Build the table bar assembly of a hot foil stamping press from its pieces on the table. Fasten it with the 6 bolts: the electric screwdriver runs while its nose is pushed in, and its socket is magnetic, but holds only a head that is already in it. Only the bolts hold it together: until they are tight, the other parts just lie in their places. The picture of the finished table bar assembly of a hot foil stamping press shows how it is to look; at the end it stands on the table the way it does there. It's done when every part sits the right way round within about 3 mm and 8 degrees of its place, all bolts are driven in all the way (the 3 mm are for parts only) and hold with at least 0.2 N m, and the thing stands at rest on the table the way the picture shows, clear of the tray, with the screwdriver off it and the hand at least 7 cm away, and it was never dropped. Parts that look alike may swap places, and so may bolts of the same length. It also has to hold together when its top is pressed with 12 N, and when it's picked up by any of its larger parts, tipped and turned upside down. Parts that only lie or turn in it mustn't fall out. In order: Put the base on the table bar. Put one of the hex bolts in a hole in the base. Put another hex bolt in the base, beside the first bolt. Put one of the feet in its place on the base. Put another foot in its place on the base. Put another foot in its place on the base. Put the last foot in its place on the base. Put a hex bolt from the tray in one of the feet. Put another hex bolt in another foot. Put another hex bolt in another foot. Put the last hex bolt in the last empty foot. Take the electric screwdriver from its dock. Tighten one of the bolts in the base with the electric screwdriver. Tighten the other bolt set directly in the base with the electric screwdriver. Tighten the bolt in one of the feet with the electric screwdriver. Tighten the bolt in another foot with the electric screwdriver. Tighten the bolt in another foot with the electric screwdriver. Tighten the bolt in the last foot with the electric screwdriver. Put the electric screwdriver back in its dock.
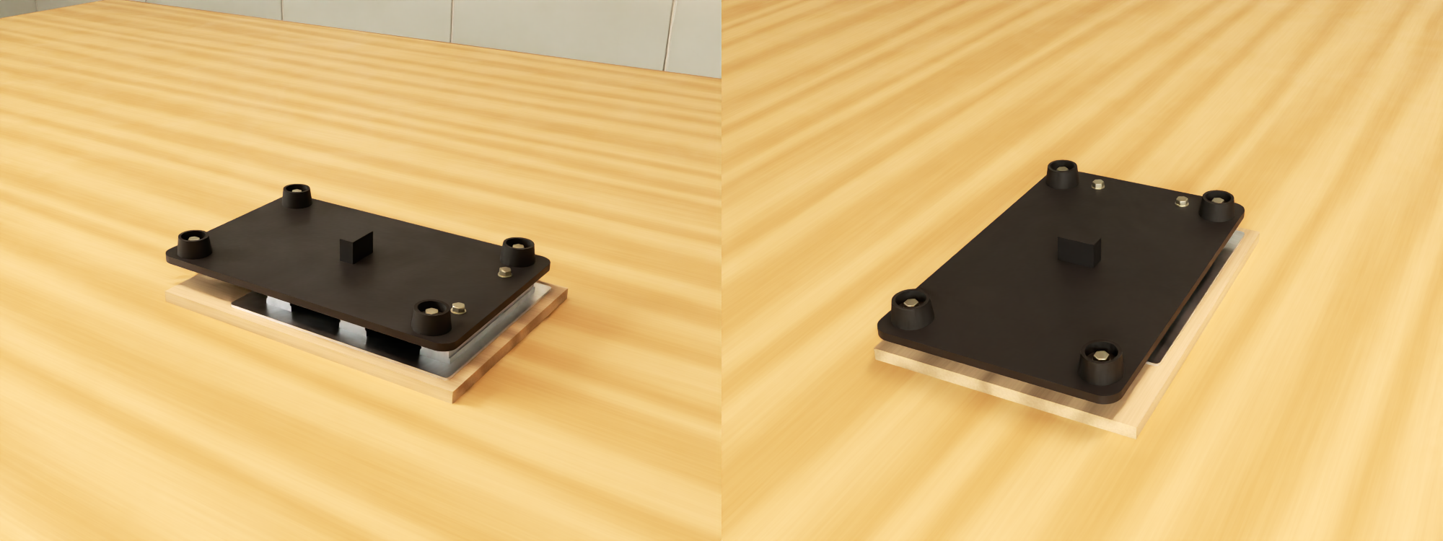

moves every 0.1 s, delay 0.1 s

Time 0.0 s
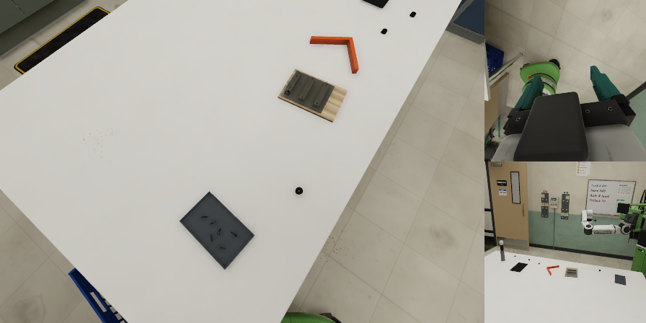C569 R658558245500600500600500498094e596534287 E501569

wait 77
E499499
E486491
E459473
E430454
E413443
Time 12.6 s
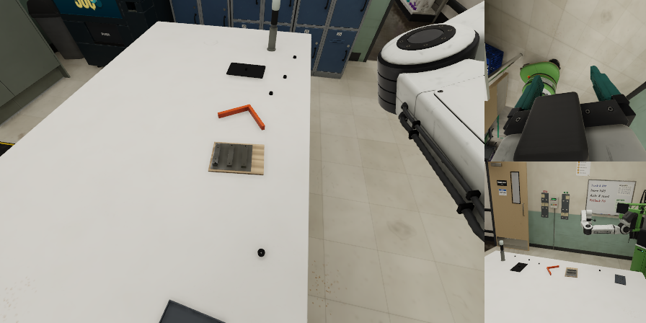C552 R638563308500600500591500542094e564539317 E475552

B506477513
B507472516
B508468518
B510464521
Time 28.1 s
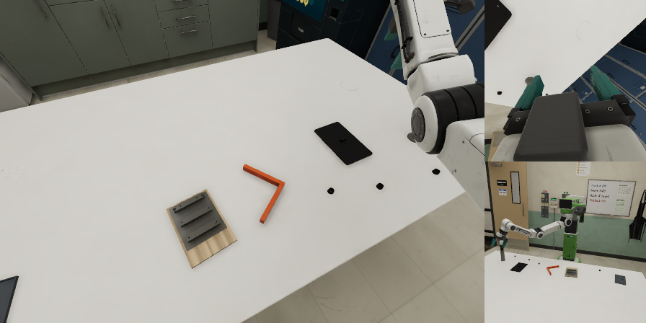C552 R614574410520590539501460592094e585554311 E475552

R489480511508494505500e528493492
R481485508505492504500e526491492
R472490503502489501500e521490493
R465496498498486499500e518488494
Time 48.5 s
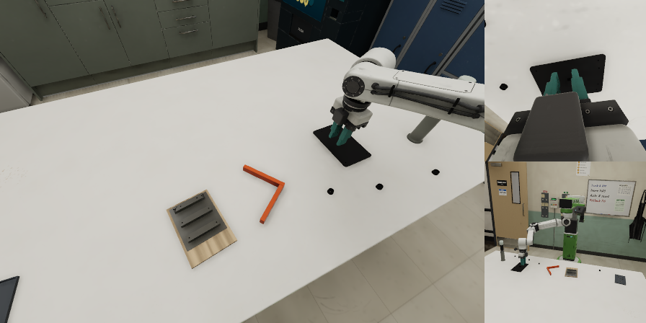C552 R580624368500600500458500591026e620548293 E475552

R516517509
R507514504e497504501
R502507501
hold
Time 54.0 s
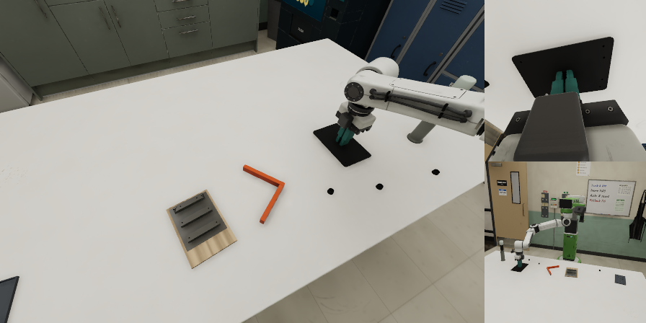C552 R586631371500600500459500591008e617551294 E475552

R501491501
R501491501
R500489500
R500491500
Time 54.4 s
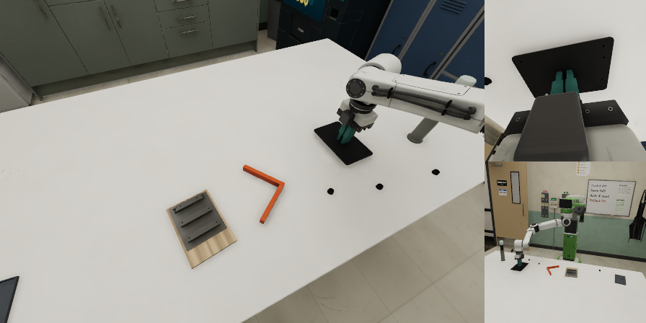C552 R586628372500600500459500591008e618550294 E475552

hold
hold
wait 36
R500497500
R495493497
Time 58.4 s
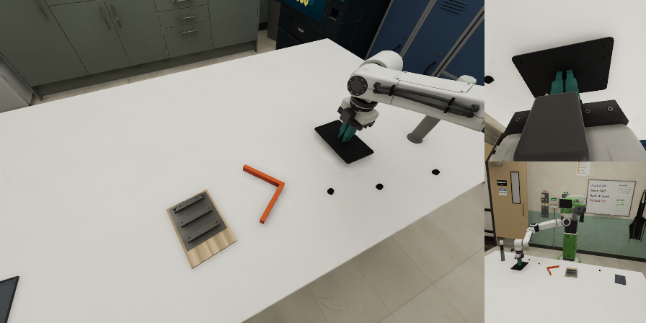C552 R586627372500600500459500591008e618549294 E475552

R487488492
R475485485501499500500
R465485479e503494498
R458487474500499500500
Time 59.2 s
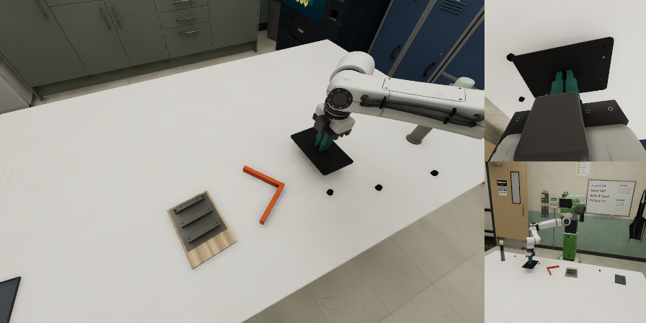C552 R560620355501600500457500590008e619549294 E475552

R456494470500498501500e490502509
R457495470500498501500
R457495471500498500500
R456495471500498500500
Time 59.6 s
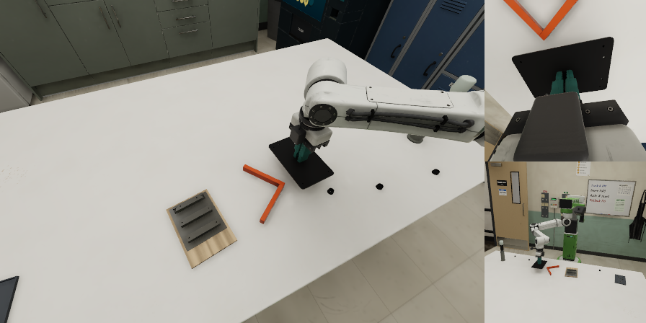C552 R542617343500600501455499589008e615549297 E475552

R455495471e477503515
R455495472500498501500
R454496472
R455497472500498500500
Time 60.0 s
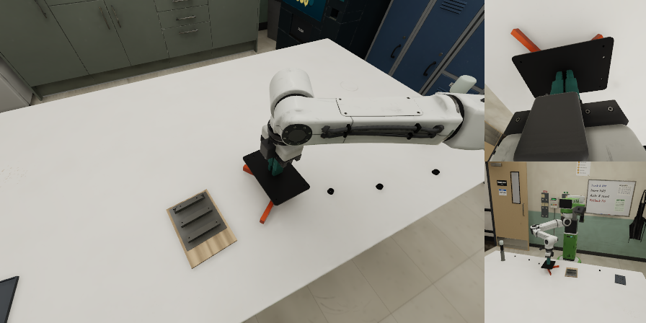C552 R523616331500600501452499588008e606551303 E475552

R457497471500497500500e466503515
R458497471
R458498471500498500500
R457500472
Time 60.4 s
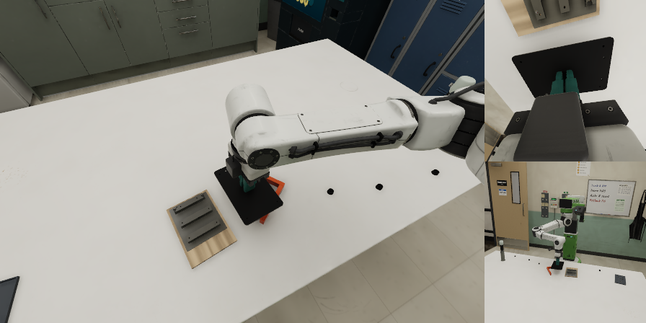C552 R504616318500600501450499587008e592553309 E475552

R457502471500498501500e459506509
R458503472
R460504474
R466506478500499500500
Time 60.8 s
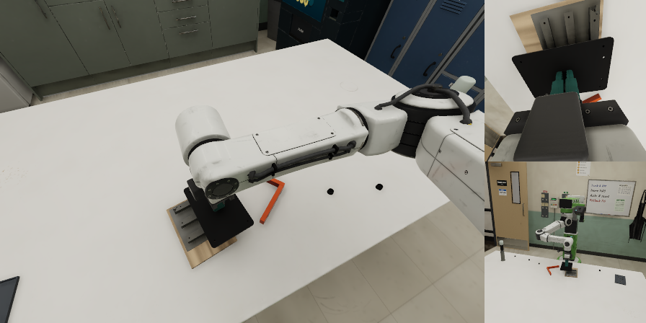C552 R486618306500600501448499586008e574557313 E475552

R474507484
R485506490
R494502496
hold
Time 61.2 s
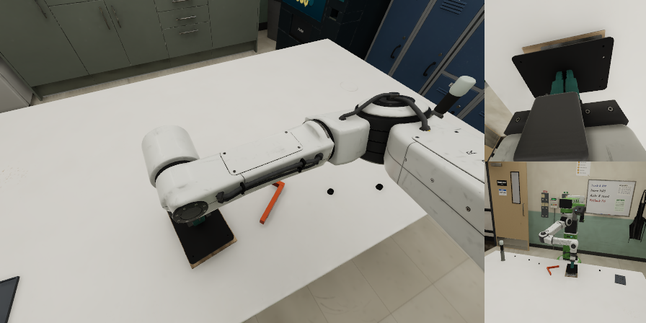C552 R476622300500600501447499585008e562560313 E475552

R500497500
hold
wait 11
R501500500
R502506499
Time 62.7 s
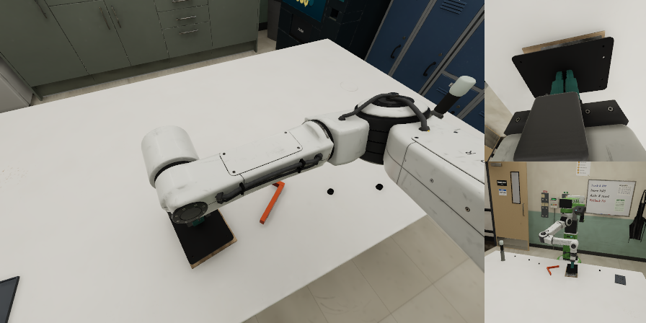C552 R476621300500600501447499585008e561560313 E475552

R503510499
R502509499
R501506499499500500500
R501503499
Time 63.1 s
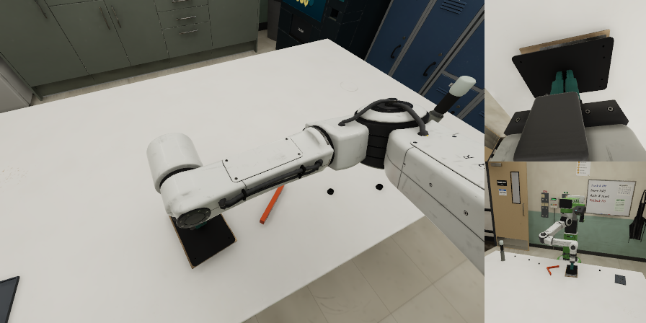C552 R477625300500600501447499585008e562563312 E475552

R501501500
R501501500
R500501500e500498501
R500501500
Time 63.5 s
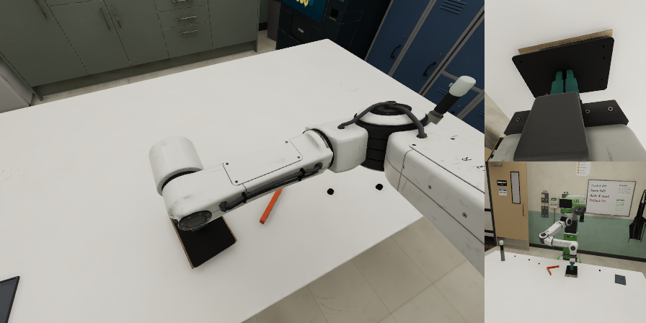C552 R477627300500600501447499585008e562564312 E475552

R500499499
hold
hold
hold
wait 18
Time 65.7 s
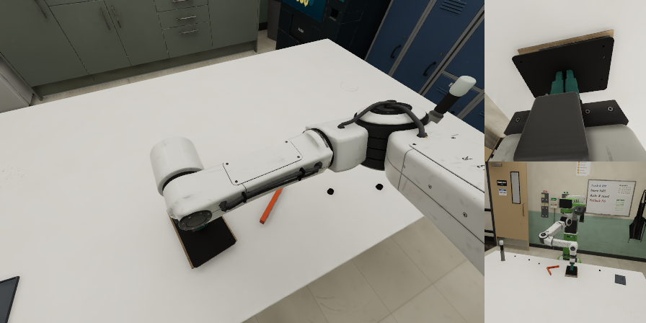C552 R477627300500600500447500585008e562563312 E475552

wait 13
R500501499500500500518
hold
hold
hold
hold
hold
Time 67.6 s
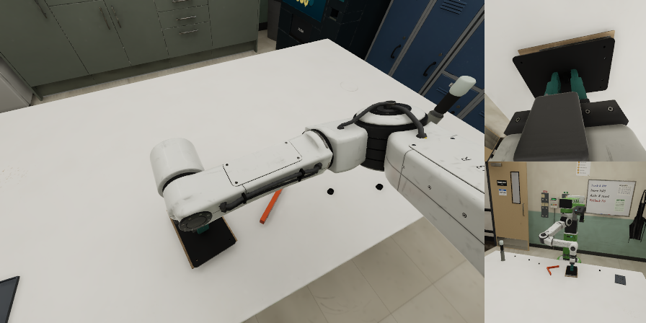C552 R477628300500600500447500585026e562563312 E475552

R500497501
R500488501
R500479500
R500473500
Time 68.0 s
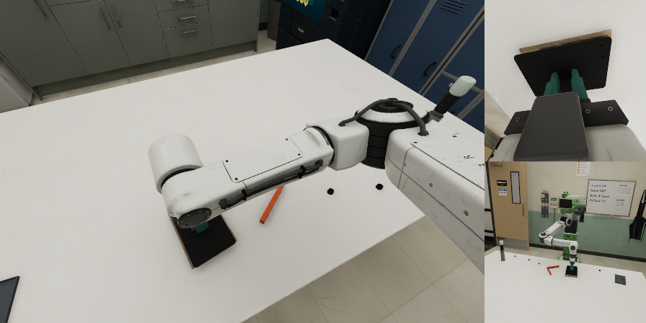C552 R477624300500600500447500585026e562562312 E475552

R500474501
R501484501
hold
hold
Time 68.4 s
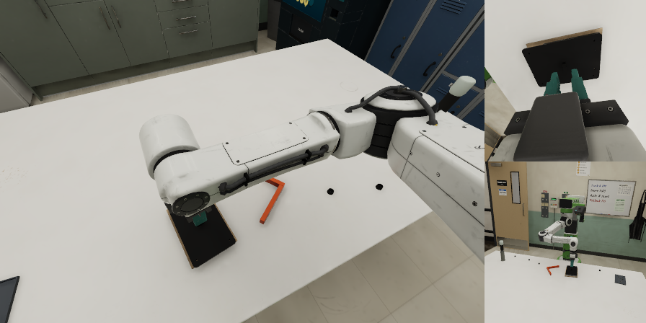C552 R477616300500600500447500585026e562558314 E475552

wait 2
B500501500
B500506500
B500513500
B500520500
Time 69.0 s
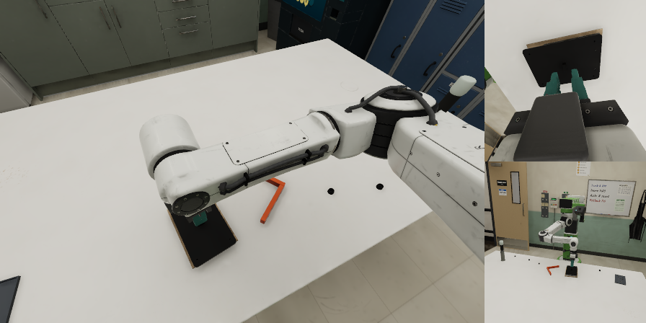C552 R477616300500600500447500585026e562558314 E475552

B500527500
B500534500
B501540500
B501545500
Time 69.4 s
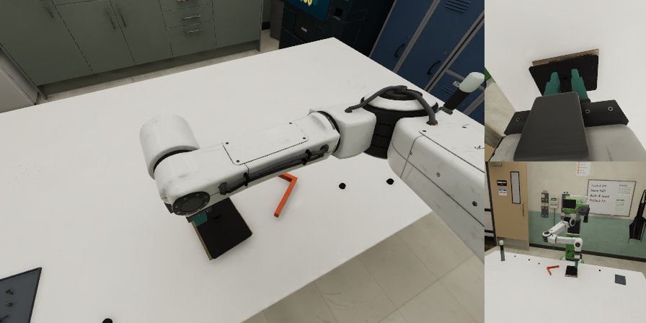C552 R477616300500600500447500585026e562558314 E475552

B500550500
B500555500
B500558500
B501561501
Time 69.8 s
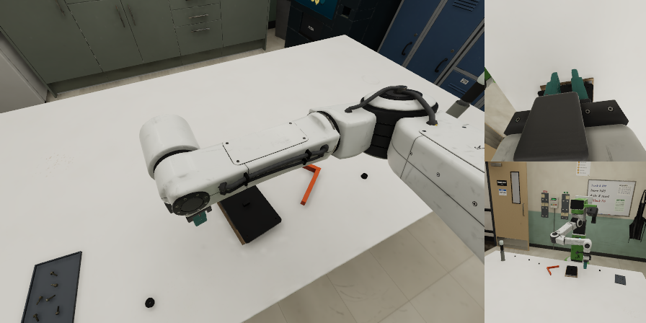C552 R477616300500600500447500585026e562558314 E475552

B501563501
B500563500
B500563500
R500499500 B501563500
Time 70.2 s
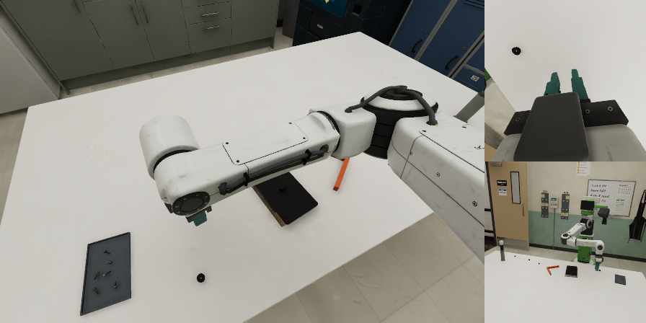C552 R477616300500600500447500585026e562558314 E475552

B501561500
B500558500
B500555500
B500551501
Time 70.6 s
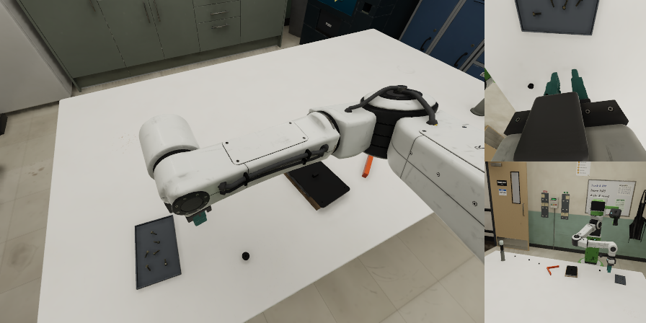C552 R477616300500600500447500585026e562558314 E475552

B500546501
B501540500
B501534500
B500528500
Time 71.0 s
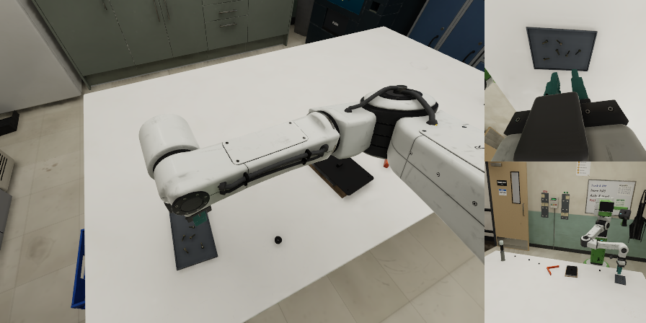C552 R477616300500600500447500585026e563558314 E475552

B500521500
B500514500
hold
hold
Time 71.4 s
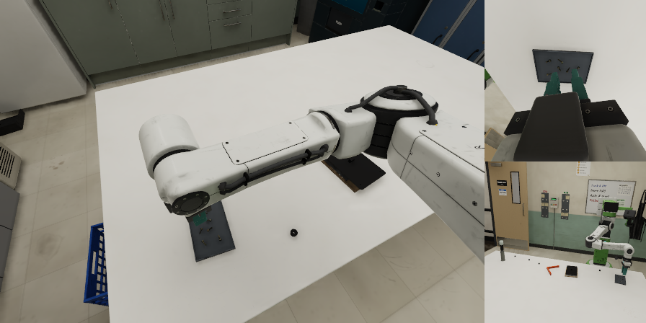C552 R477616300500600500447500585026e562558314 E475552

hold
hold
hold
hold
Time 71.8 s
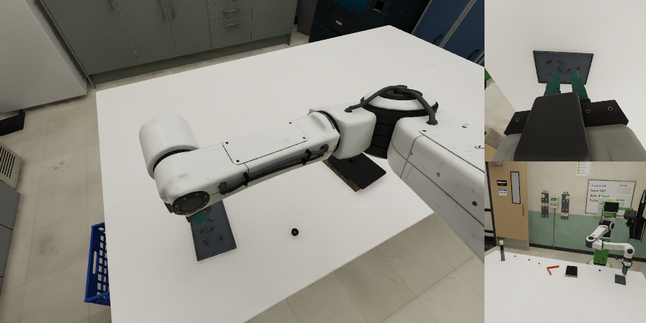C552 R477616300500600500447500585026e562558314 E475552

hold
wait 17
R500495500500502500500
R501486500500505500500
R501482500500512500500
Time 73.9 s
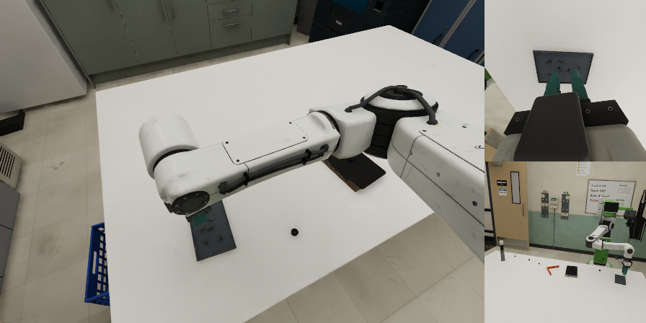C552 R477616300500600500448500586026e562558314 E475552

R500485501500521500500
R500489501500528500500
R500491501500531500500
R501492501500531500500e500503499
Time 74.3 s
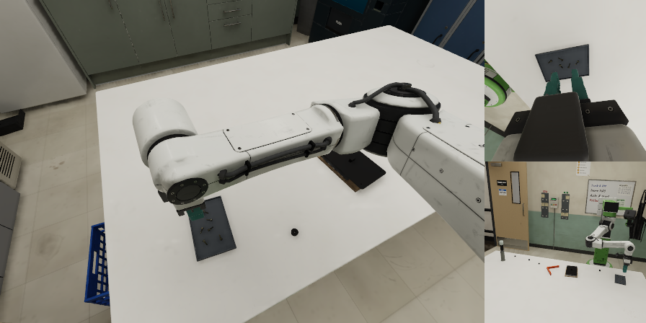C552 R478609301500600500474500597026e562557314 E475552

R501494502500530500500e501492503
R502494504500530500500e502485505
R503495505500531500500
R503495505500531500500
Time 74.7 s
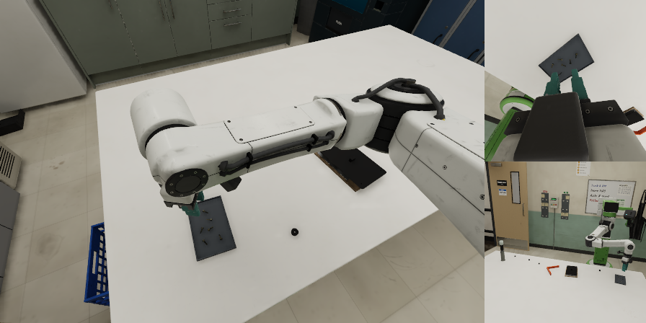C552 R478606302500600500519500598026e563555315 E475552

R504497506500531500500e503504498
R504498507500530500500e504500499
R505499509500530500500e506489503
R504500507500524500500
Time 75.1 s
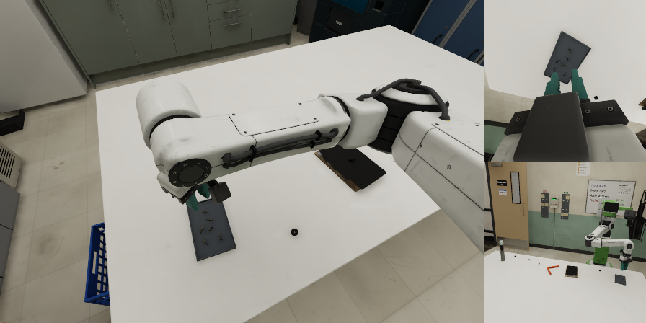C552 R479605304500600500560500580026e565556314 E475552

R502500503500512500500e503494501
hold
hold
R500500500
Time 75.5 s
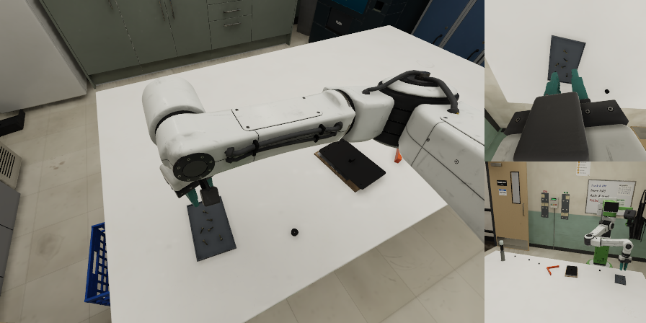C552 R480605306500600501576500565026e566553315 E475552

hold
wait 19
R501499500501498501500
R504497499503494503500
R505500498506489506492
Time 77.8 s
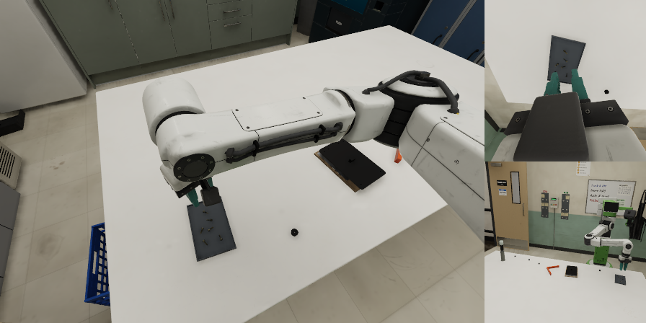C552 R480605306499600501575500566026e566553315 E475552

R504509499509483510500
R503516499510478512500
R502517499509476514500
R501517499508476515500e539517485
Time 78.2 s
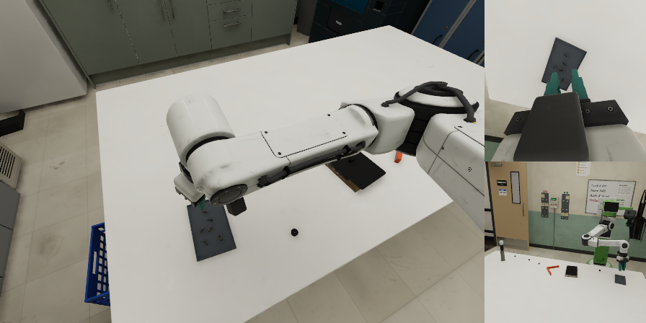C552 R482609306485598511558500581025e576557312 E475552

R501517498507476516495
R501517497506477516500
R501519497504481514500
R501517497503487510500
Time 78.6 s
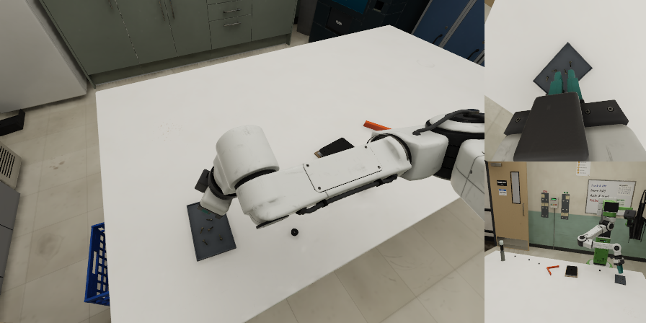C552 R483616305460591511526500597013e592564305 E475552

R500510499501494505500
R500503500500498502500
hold
hold
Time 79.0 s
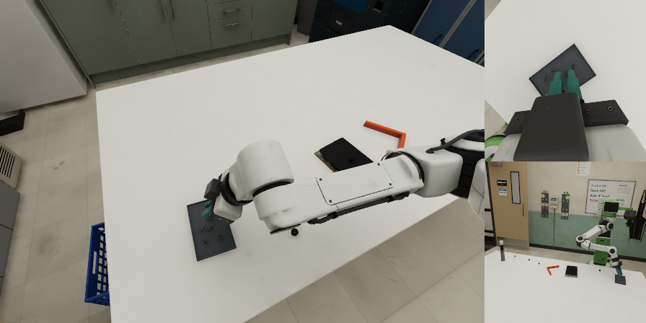C552 R483620304450586507514500599013e598568300 E475552

hold
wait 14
R500502500500500502500
R499507500501500507500
R498511501501501511500
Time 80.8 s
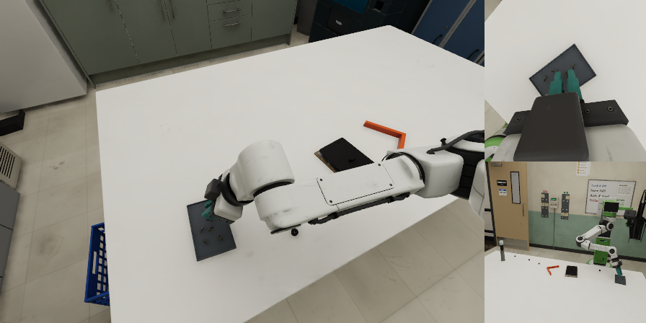C552 R483621304449586507514500599013e598569300 E475552

R497511500502501514500
R496510500502500515500
R497511500502500515500
R497511500502500513500
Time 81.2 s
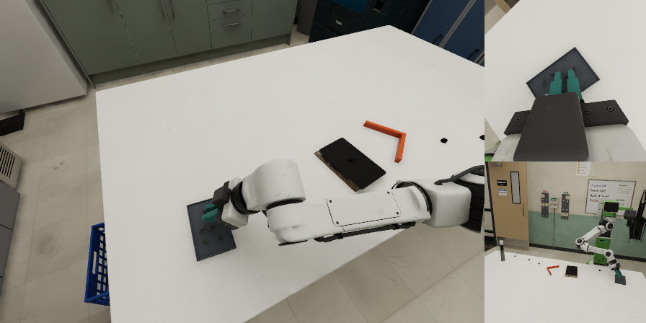C552 R481625305434575509514500599013e605580288 E475552

R498510499502500509500
R499508499501500505500
hold
R500501500
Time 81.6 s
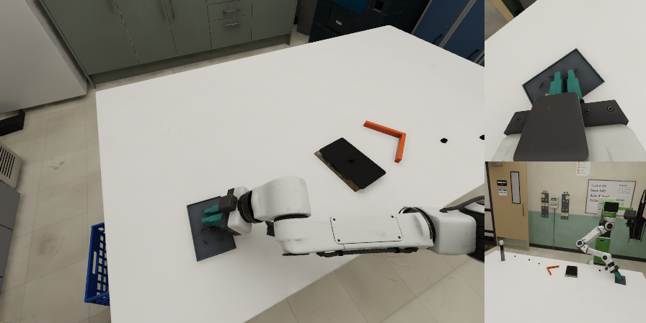C552 R481630304424564511514500599013e608587279 E475552

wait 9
R500500500500500500495
hold
R500500500500500500495
hold
hold
R500500500500500500497
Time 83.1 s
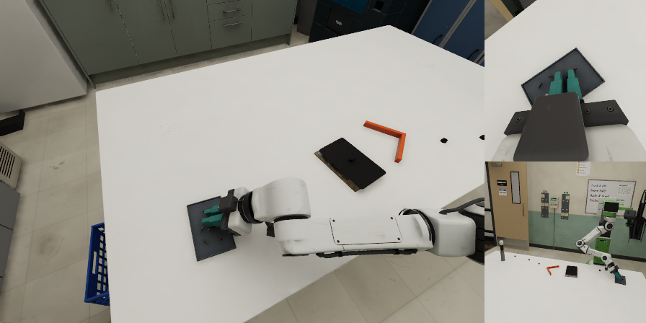C552 R481630304424564511514500599009e608587279 E475552

hold
hold
R500500500500500500497
hold
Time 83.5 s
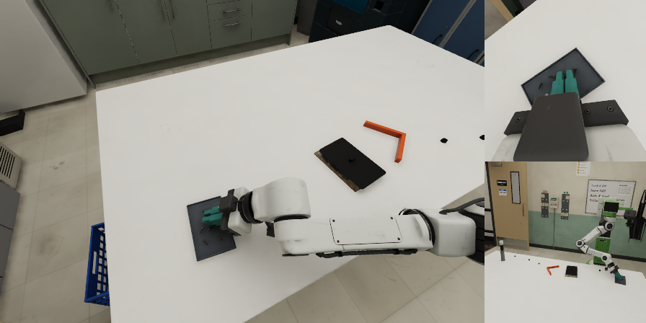C552 R481630304424564511514500599007e608587279 E475552

R502496501500501499500
R505488503500502498500e504491506
R513482509500503496500
R525483520498505492500
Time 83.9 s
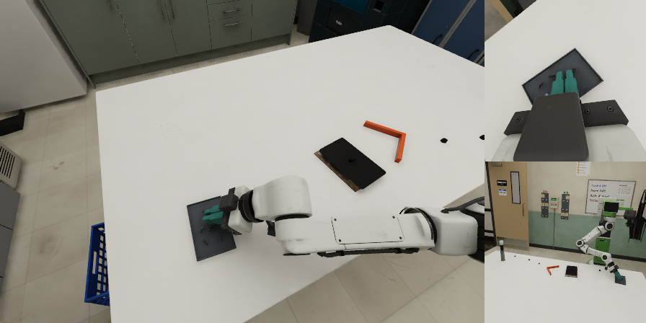C552 R482628305425565512516500599006e609585280 E475552

R536487528497508488500
R543491532496510485500
R546494533495512483500
R546496532494513481500
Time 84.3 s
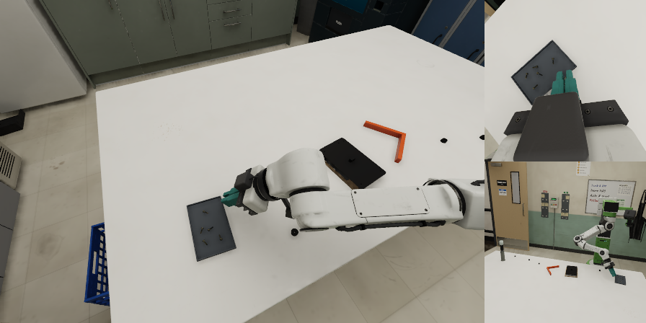C552 R495622315438577517526500596006e615572286 E475552

R546498530493514480500
R545499530491515479500
R544500530489515479500e492459523
R545500530488515480500
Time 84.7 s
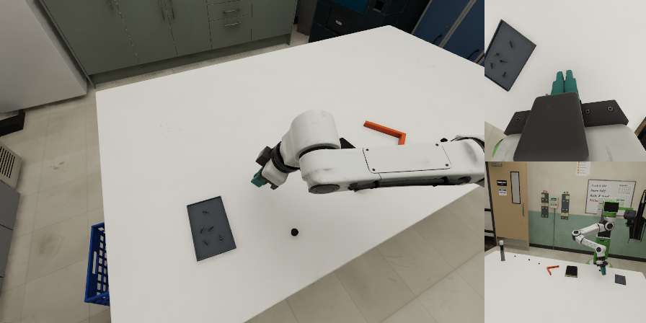C552 R515621329466592517546500589006e616556294 E475552

R546499528487515481500
R547499526486515481500
R547499526486515482500e483476515
R546499527485514484500
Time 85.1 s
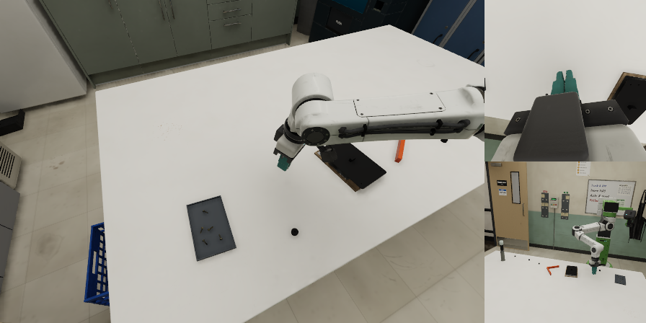C552 R535621341496600503564500576006e612542301 E475552

R546499528485513486500
R544500527486512487500
R543500527487511489500
R540503526489510491500e476503512
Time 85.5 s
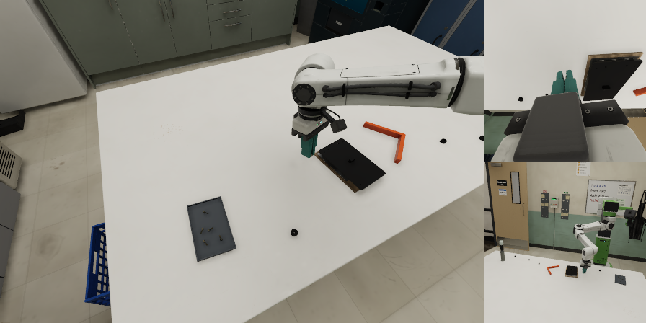C552 R554622352515597480578500562006e603538307 E475552

R535506522492507493500
R526508516495504495500
R517508510497502497500
R508506505499501499500
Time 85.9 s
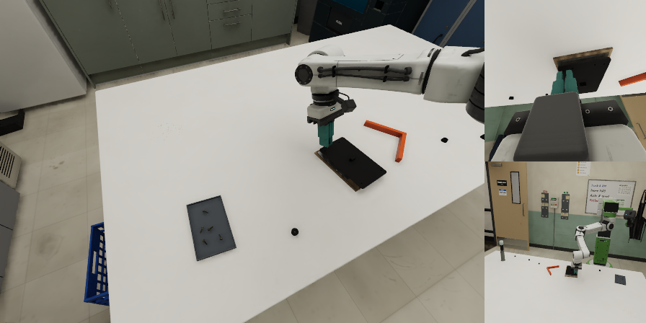C552 R569623362522591465585500553006e594540311 E475552

hold
hold
hold
hold
hold
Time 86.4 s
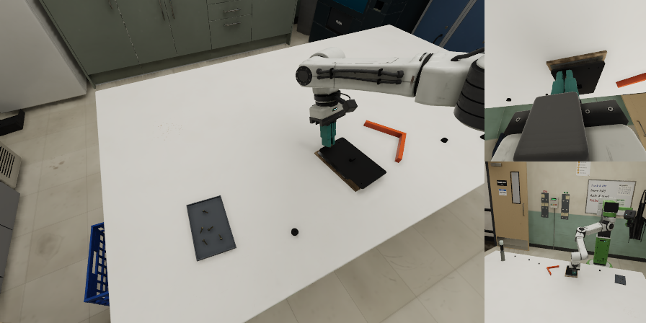C552 R571624363522591464585500552006e593541311 E475552

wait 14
R500501501
R500502503
R500503504
R500503503
R500503501
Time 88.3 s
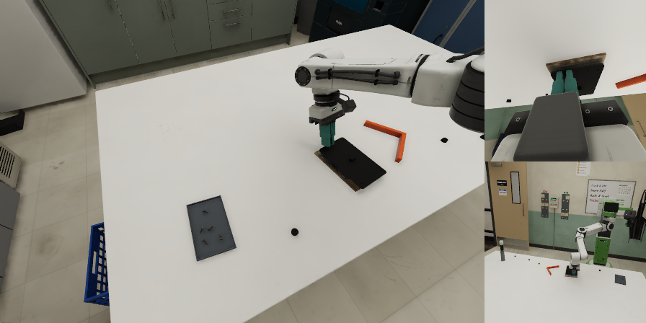C552 R571625364522591464585500552006e592542312 E475552

R500502499
R499501499
R499501499
hold
